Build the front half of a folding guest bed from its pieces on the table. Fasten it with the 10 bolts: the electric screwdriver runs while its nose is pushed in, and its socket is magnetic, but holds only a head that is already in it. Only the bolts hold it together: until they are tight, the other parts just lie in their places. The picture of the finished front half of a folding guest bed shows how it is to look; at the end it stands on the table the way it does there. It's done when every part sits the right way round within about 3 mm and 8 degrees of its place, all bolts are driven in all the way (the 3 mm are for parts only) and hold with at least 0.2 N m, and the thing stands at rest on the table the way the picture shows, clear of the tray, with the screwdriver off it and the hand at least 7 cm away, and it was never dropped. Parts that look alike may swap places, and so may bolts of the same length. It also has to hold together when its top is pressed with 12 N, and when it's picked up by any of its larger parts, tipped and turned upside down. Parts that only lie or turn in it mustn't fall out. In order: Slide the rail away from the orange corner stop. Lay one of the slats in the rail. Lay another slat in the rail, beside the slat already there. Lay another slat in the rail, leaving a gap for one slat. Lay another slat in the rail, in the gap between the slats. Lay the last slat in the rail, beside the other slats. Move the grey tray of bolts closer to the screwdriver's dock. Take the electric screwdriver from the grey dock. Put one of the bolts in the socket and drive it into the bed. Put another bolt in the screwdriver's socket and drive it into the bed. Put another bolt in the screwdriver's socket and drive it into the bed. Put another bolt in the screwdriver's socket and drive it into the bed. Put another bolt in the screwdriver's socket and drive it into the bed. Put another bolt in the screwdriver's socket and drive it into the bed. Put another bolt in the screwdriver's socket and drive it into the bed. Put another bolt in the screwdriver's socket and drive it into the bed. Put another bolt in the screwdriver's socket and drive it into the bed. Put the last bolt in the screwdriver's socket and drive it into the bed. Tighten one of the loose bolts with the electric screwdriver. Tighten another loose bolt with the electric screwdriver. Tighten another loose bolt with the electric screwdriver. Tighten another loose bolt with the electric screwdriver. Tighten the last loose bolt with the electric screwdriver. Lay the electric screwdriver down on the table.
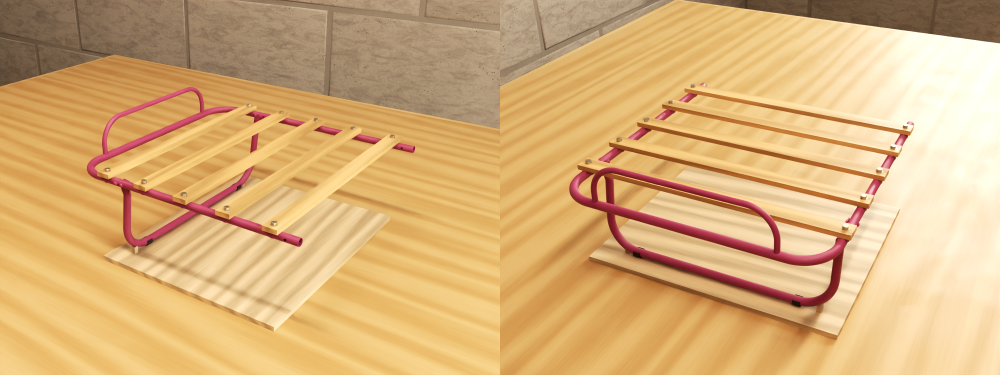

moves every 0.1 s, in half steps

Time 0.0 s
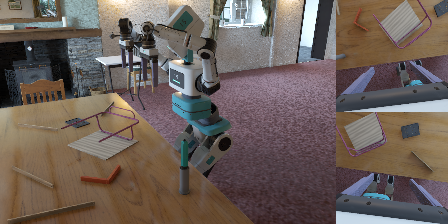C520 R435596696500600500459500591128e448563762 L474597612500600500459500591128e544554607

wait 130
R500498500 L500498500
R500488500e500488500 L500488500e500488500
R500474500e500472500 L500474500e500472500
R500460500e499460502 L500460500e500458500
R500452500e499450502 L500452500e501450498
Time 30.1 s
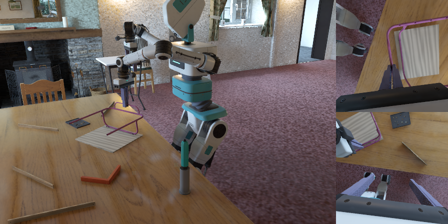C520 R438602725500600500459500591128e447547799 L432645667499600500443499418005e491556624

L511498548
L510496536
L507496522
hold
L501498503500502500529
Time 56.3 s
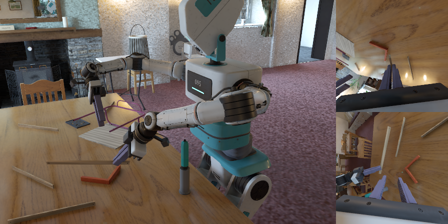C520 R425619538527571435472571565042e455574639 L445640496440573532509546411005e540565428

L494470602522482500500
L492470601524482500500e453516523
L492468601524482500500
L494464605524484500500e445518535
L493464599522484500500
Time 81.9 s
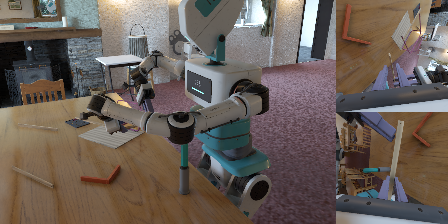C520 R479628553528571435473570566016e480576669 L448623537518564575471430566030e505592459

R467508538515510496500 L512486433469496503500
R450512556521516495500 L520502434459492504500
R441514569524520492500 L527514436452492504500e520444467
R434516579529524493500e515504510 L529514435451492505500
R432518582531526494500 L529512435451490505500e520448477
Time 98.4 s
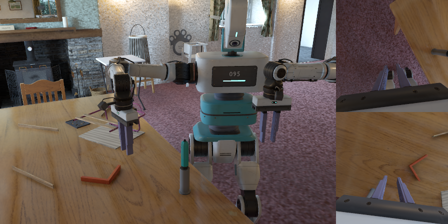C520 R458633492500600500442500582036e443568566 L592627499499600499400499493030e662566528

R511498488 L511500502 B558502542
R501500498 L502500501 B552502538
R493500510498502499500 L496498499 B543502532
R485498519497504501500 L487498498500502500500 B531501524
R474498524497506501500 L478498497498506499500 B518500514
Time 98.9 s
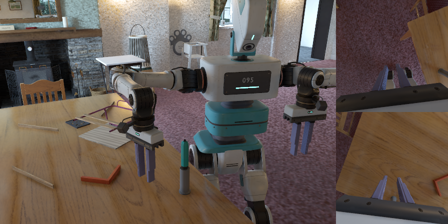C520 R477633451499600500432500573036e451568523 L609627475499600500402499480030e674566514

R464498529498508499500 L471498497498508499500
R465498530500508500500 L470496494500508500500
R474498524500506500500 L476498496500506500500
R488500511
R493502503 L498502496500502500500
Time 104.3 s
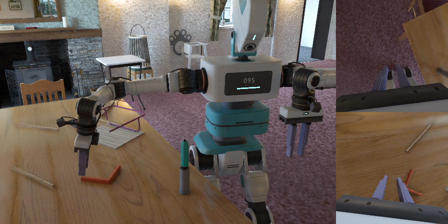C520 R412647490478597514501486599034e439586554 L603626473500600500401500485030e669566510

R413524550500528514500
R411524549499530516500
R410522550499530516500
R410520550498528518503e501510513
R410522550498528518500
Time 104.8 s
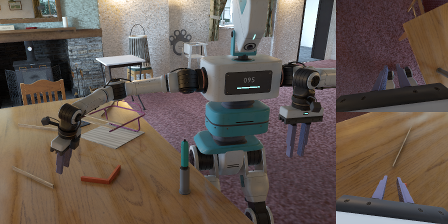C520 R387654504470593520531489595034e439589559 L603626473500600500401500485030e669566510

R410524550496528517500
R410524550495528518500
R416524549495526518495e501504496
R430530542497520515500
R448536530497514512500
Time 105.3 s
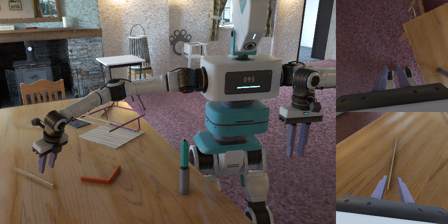C520 R365661518462589526553498585037e439589558 L603626473500600500401500485030e669565510

R471534514497508508505
R491530503
R498516499
R499504497500500500500
R501500498
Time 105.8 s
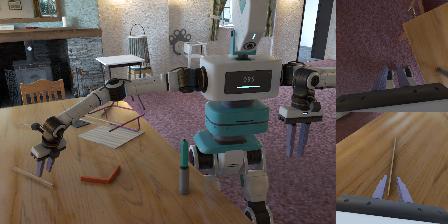C520 R363666519461588526555500583032e440588555 L603626473500600500401500485030e669566510

hold
hold
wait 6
R501506498
R501520496
R500532493500498500495
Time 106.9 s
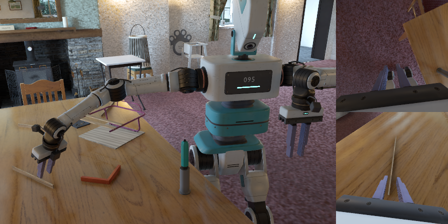C520 R363669519461588526555500583032e440587553 L603626473500600500401500485030e669566510

R503538492
R502536497500500500492
R501530498
R500522500
hold
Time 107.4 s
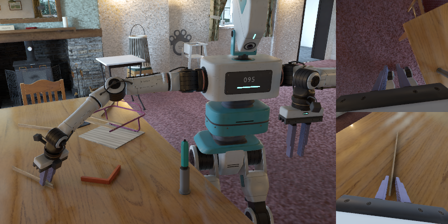C520 R363677518460588526555500584024e441584544 L603626473500600500401500485030e669566510

R500502500
hold
R498500499500500500476
hold
hold
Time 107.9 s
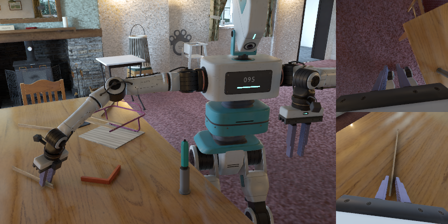C520 R363678518460588526555500584023e441584544 L603626473500600500401500485030e669566510

hold
hold
hold
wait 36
R502496501
R503478499
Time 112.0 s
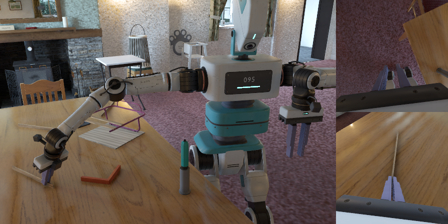C520 R363677518460588526555500584004e441584545 L603626473500600500401500485030e669566510

R506458499
R514440497501496496500e493504553
R530430491500490490500
R558438482501478481500
R583452474501468474500
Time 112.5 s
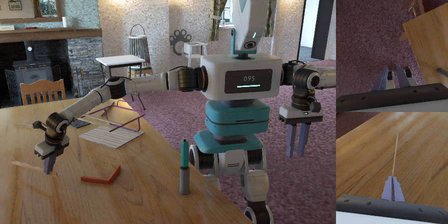C520 R371662515466591521547497588004e439586559 L603627473500600500401500485030e669565510

R596460469501464470500
R603466466500462468500
R607468466497462469500
R611468469494460469500
R609466468494460469500
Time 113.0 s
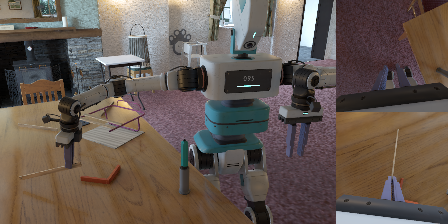C520 R399652506485598510510492599004e440588568 L603626473500600500401500485030e669565510

R607464466491460470500e502508508
R606462468489458471500
R605462470486458474500
R606462468485458475500e501510503
R606462468484460474500
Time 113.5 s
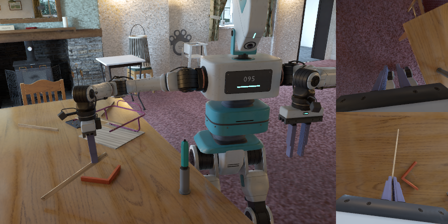C520 R427641497507600497471505596004e440590571 L603626473500600500401500485030e669565510

R605462467482460476500
R605462467480458477500
R607462466476460479500e501512496
R610458466475462480500
R612456467475462480500
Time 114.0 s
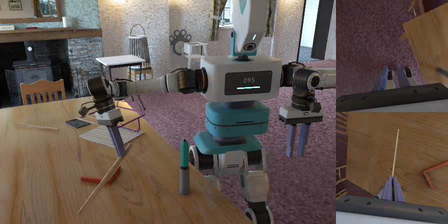C520 R456631488529594484442531575004e440592570 L603627473500600500401500485030e669566510

R612456467472460481500
R607456466471462483500e500506486
R605454467470464484500
R603456466467466485500
R602458468465466484500
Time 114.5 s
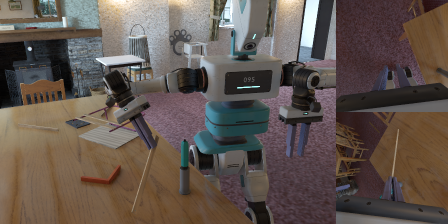C520 R485618479549583473427556539004e440592566 L603626473500600500401500485030e669566510

R605454467464468485500e499500480
R603454466463470487500
R595460470463472490500
R582468476468478490500
R560474480476484493500
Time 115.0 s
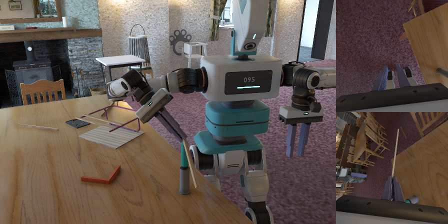C520 R511607471566566464428570498004e440590560 L603626473500600500401500485030e669566510

R538484487486490495500
R519494493492496497500
hold
R500500500
hold
hold
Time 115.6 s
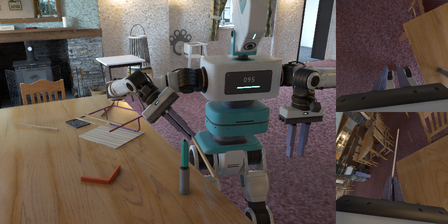C520 R516605469568562462430571490004e439589558 L603626473500600500401500485030e669566510

hold
B499500501
R504500498 L502500501 B492500506
R513500495500496500500 L512500503500498500500 B480500515
R524498492500494500500 L523498509500494500500 B465499526
R533496491500494500500 L532498514500492500500 B453498535
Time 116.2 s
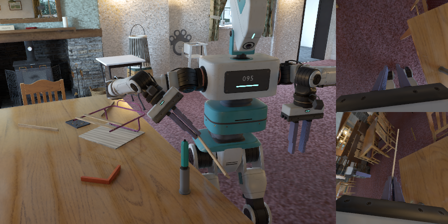C520 R523605473571562467431571485004e439587558 L609627483500600500402500479030e672566524

R533498491500494500500 L530498516500492500500 B446498541
R527500492498494499500 L525498512498492499500 B442498544
R519500496498496499500 L517500507 B442498544
R507498500 L507500504500498500500 B446498541
R496500499 L497500498 B454498535
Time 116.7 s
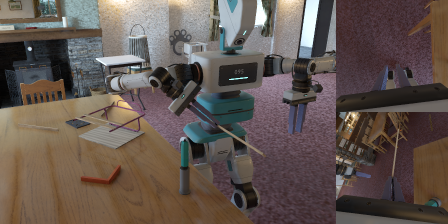C520 R541605496576562482436571471004e440583561 L623626524500600499409499458030e679566575

R484502499500502500500 L487500491502504501500 B466499527
R471502500500506500500 L477502484500506500500 B479499517
R466502501500508500500 L473502479501508498500 B492500506
R462502503502508501500 L469502479501510498500 B495500495
R459502506502508501500e493532532 L469502479502510501500 B488500484
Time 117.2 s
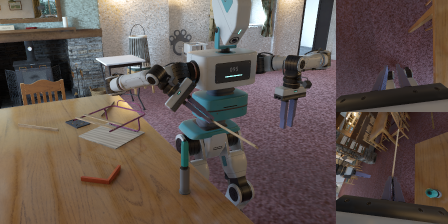C520 R535605505576563482435571471004e437587571 L618627533500600500409500459030e671566586

R456498511500508500500 L468498483500508500500 B476501474
R456496516498510499500 L465496488498508499500 B466501465
R461500515500510500500 L466498489498510499500 B458501457
R465500512500508500500 L467500488499508502500 B451502449
R468500512500506500500 L471500490499508502500 B445503442
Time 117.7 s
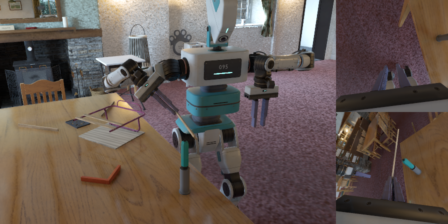C520 R500605533570562465431571487004e423595618 L587627541500600501402500481030e649566584

R473498515500506500500 L475498495498506499500 B441504437
R477498513500506500500 L476498496498506499500 B437504433
R482500512 L481500497 B434504430
R486500510500502500500 L486500500499504502500 B433504428
R491498506 L490500500 B433505428
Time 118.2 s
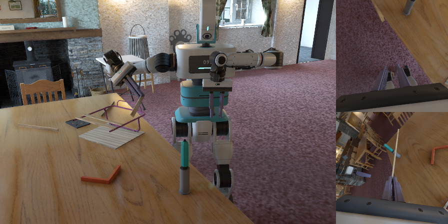C520 R462605590556562445430571508004e417599693 L547626571500600500401500512030e618566596

R499498502502502501500 B434505429
R504500498 L504500498 B437504432
R506500495499498502500 L508500498500498500500 B441504437
R511500488500496500500 L514500497500496500500 B446503442
R514500483500496500500 L521500495500496500500 B453502449
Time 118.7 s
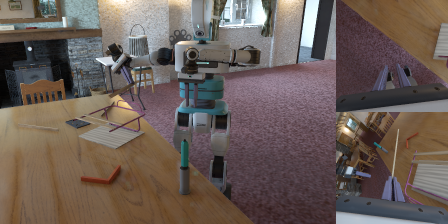C520 R446605649541562433434571526004e427598760 L524626609500600500407500536030e599566615

R515500478500496500500 L523500491500496500500 B460502457
R516502472500494500500 L524502490500494500500 B467501465
R519500469500492500500 L528502490500492500500 B476500474
R519500469500492500500 L529502489502492501500 B485500484
R519502465500492500500 L532502485502492501500 B495500493
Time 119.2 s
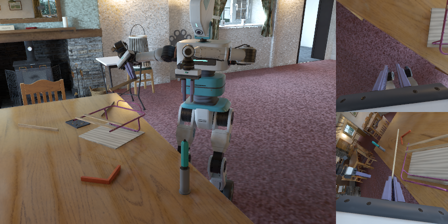C520 R448605671537562431436571529004e434593786 L523626627500600500409500542030e599566624

R519502469500494500500 L529502489500494500500 B506500491
R505502489 L509500494 B519500480
R488502514500504500500 L483500503501504498500 B531499465
R479502531500508500500e519530522 L464502510501508498500 B542498451
R479502541501510498500 L460502516501510498500e462494510 B551497441
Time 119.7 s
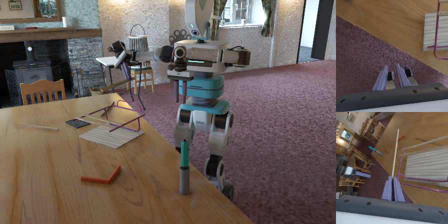C520 R437605671529562427439571536004e435594787 L507626619499600500414500551030e582566610

R486500539501510498500 L465500515500510500500 B557497434
R491500530500506500500 L475500512500508500500 B560496430
R495502521500504500500 L483502510500506500500 B560496430
R497500512 B557496433
R500500500 L500500500 B552497438
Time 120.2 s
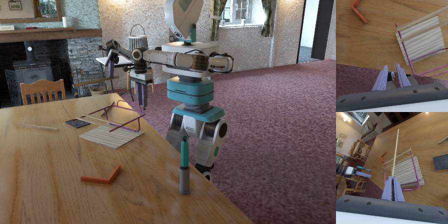C520 R408605685504562422454571554004e444598792 L458627613500600500435500576030e527565583

R501500488500498500500 L509500494500496500500 B545497447
R501500477500494500500 L516500487500494500500 B536498458
R501498467500492500500e466484486 L523498480500492500500 B524499472
R502498458500490500500 L528498473499490502500 B511500487
R502496451499490502500 L533498469501488503500
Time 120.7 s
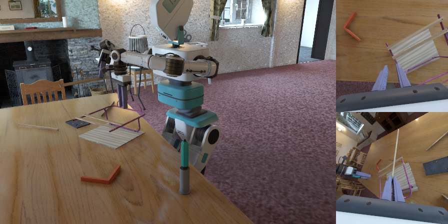C520 R394605683499562422459571557004e438594790 L439627608500600500441500581030e504566570

R503496456499490502500 L531496473502490501500
R503500471500494500500 L520500482500494500500
R499502487500498500500 L506502492
R499500497 L501500498
hold
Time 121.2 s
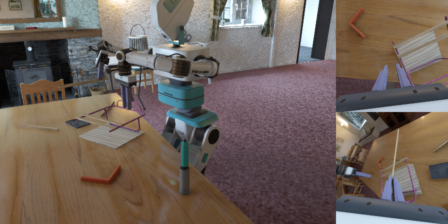C520 R395605677503562422456571555004e433589788 L444626604499600500437499578030e509566566

hold
hold
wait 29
R501502498 L497500501502500501505
R507506486 L487498505507500504500
R515514467 L472496513512500511504
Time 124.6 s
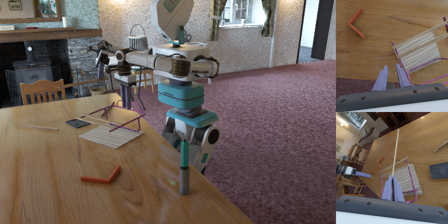C520 R396606675503562422456571555004e433589788 L442626604498600502437497578031e509567566

R524524446 L452494521522500517500
R531532429 L434494526528500524500
R535538420 L428492528533498527503
R538542415 L425490532536498529505
R537542414 L423486532536500532500
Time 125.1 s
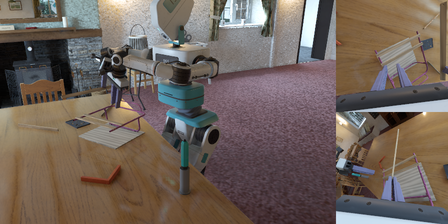C520 R405615656503563422456571555004e423581780 L425624612477593529441463572034e509575565

R536542415 L424486530536500532508
R534540421e447462432 L430488528534500528500
R531536429 L440488524529500525500
R521524447 L456490519521498519500
R514516466 L473494511514498512500
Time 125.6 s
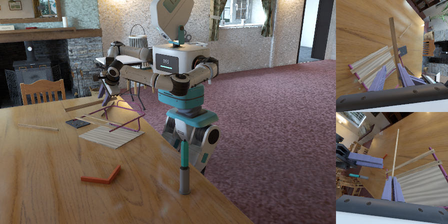C520 R413625636503563422456571555004e409573763 L408621618457573553453432557042e508587565

R506506485 L488496507
L496498502
R500500500500498500500
hold
hold
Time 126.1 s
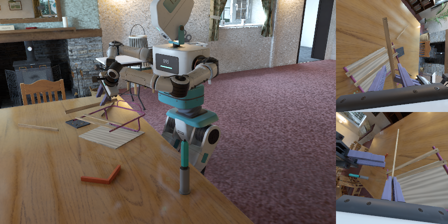C520 R414626634503562422455571555004e408572761 L406620619455571554455430555042e508588566

hold
hold
L498504503
L492514512
L487524520500500500495
L483528522
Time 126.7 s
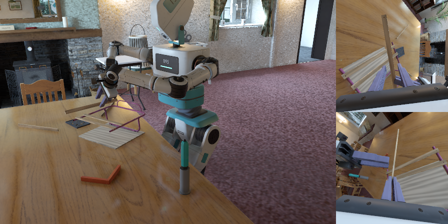C520 R414626634503563422455571555004e408572761 L404624622455571554455430555042e506590567

L481528521500500500488
L485524519
L491516513
hold
L500502500
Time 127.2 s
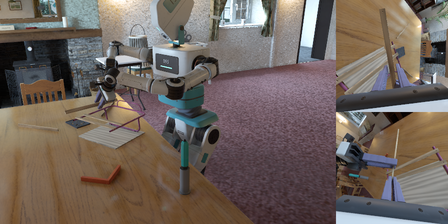C520 R414626634503562422455571555004e408572761 L401628626455571555455429555030e503592570

L500500500499500502470
L500500500
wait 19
R500500500500500500525
hold
hold
hold
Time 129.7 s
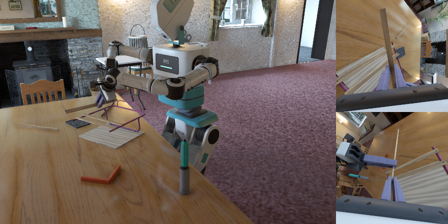C520 R414626634503562422455571555017e408572761 L401628626455571554455429555016e503592569

hold
hold
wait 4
R500496507
R500484522
R486482534503504499500 L503502502497502501500
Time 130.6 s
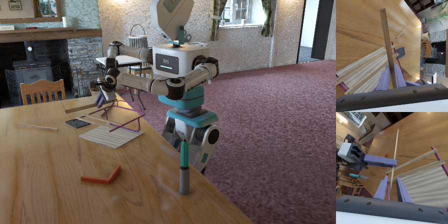C520 R414624636503562422455571555029e409573763 L401628626455571554455429555016e503592569

R462492542513508499500 L509506508490508500500
R437510539521514497500 L516510518479518503500
R415532529529520496500 L525514527469528503500
R402544523531524497500e478474458 L535518531463534504500
R397546520532526500500 L539522536459540504500
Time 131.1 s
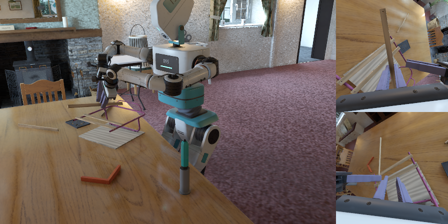C520 R395629645494577436467559574029e409571762 L407632631463581546470443577016e501587571

R396546521530528501504 L540520537458544501500
R394546520530530501500 L540520537461546497500
R394544520531530504500e478476432 L540518537462546496500
R397544520529530507500 L541518535465546495500e466468540
R397542520528530509497e481486424 L541516535467548492500
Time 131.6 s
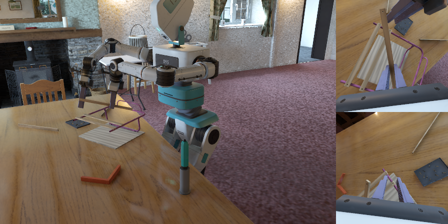C520 R366642651479591465489534593033e403566745 L418637641479595525509477597016e492579579

R396542521527530511500 L540516537469550489500e464476550
R395542523525530512500 L540516534470550487500
R396546526525530512500 L539518531473546486500
R396542521523530516500e489530413 L531516526479540488500
R399542521524530518500 L524528518487528491500
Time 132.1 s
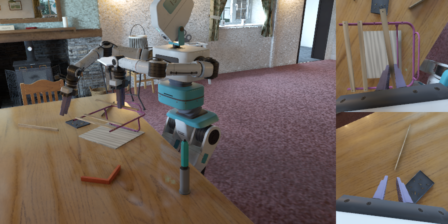C520 R338653657465593495515510598030e399569722 L429642650497600504550498586016e483574593

R408542518521528519500 L514536512492516494500
R426544513516522516500 L505536506
R452544511509514511500 L502526501
R478538504504506508504 L500512500
R493526500 L500502500500500500500
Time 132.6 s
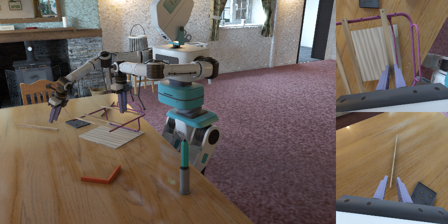C520 R321665661456589515532500595030e400581703 L431649652500600500556500583016e482577596

hold
R498502499
R500500500500500500497
hold
hold
hold
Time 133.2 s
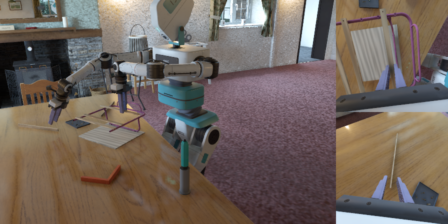C520 R321666661455588515532500595031e400582703 L431649652500600500557500582016e481577596

hold
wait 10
L498502496
L492506490
L488510482500502500500
L486512481
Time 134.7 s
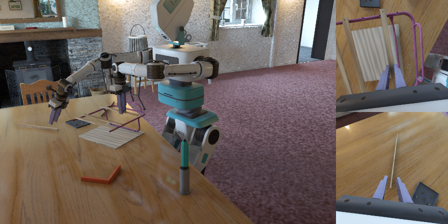C520 R321666661455588515532500595032e400582703 L429651650500600500557500582016e482578596

L488514485
L494512491
L498508496
hold
hold
